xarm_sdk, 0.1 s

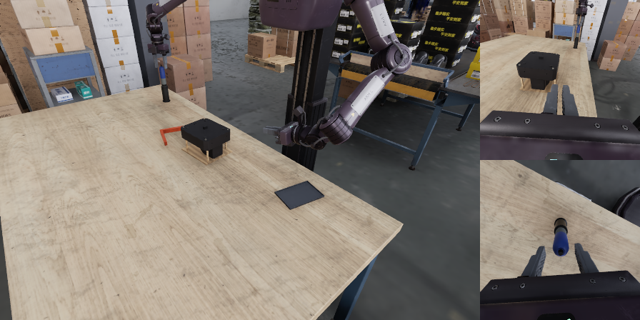R 301 -750 973, 0 0 -100, -50 87 0, 50. L 304 146 925, 17 -96 -22, -99 -17 0, 7. Base. Camera 962 785 1394, -53 -64 -55, -78 63 1
right.set_servo_cartesian([301.4, -750.4, 973.4, -179.8, -0.1, -149.9])
right.set_gripper_position(386)
left.set_servo_cartesian([304.3, 145.8, 924.5, -178.8, -77.4, -81.3])
left.set_gripper_position(56)
base.move(0.0, 0.0, 0.0)

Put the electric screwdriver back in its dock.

right.set_servo_cartesian([300.1, -749.6, 999.5, -180.0, -0.1, -149.9])
left.set_servo_cartesian([303.4, 192.7, 937.3, -178.9, -77.7, -81.3])
left.set_gripper_position(67)
